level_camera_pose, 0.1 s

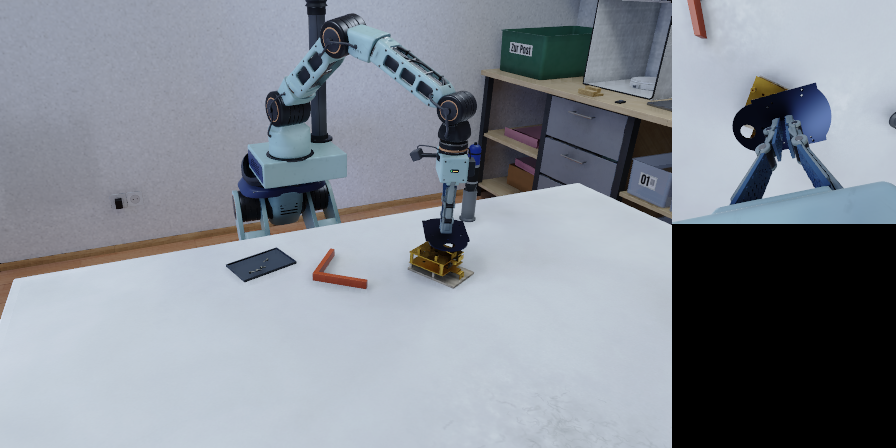R 259 552 1154, 0 100 1, 6 -1 100, 7. Base. Camera 663, 0 43 90, 100 1 0
R565638539500600501506499600007 B500500500

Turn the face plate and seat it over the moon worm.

R569637541500600501480499598000
